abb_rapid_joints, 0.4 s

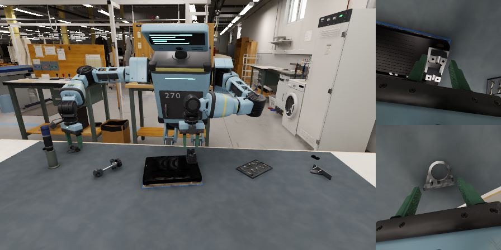R joints 40 91 -38 102 86 -66 35, 368 -552 794, 0 0 -100, -38 -92 0, 75. L joints 98 27 -81 107 -107 95 -91, 456 81 851, 2 0 -100, -19 98 0, 45. Torso joints 404. Base. Camera 1337 122 1271, -94 -6 -33, -7 100 1
T_ROB_R: MoveAbsJ [40.1,91.2,-37.8,102.5,85.7,-65.8,35.4], vmax, fine, tool0;
T_ROB_R: g_MoveTo 75.5;
T_ROB_L: MoveAbsJ [98.1,26.6,-81.1,106.7,-107.1,95.0,-91.2], vmax, fine, tool0;
T_ROB_L: g_MoveTo 45.0;
Set_torso [404.2];
Set_base [0.0,0.0,0.0];

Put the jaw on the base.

T_ROB_R: MoveAbsJ [39.3,89.0,-38.3,101.0,83.8,-64.9,35.3], vmax, fine, tool0;
T_ROB_R: g_MoveTo 35.5;
Set_base [-0.1,0.1,0.0];
